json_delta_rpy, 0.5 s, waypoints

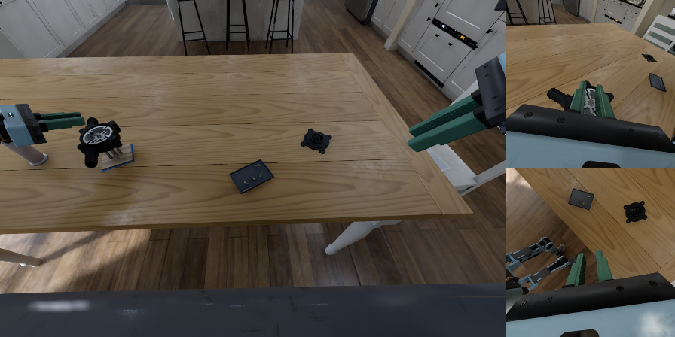R 403 -253 1048, 22 37 -90, 87 -50 1, 20. L 614 455 918, 65 -65 -39, -71 -71 -1, 18. Base. Head -1 54. Camera 204 -1 1248, 59 -1 -81, -2 -100 0

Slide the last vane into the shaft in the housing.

{"right": {"position": {"x": 0.1, "y": -0.1, "z": -0.1}}, "left": {"position": {"x": -3.6, "y": -11.7, "z": 0.6}, "rotation": {"roll": 20.5, "pitch": 19.7, "yaw": -23.0}}, "base": {"forward": 0.1, "left": 0.2, "turn_left": 0.0}}
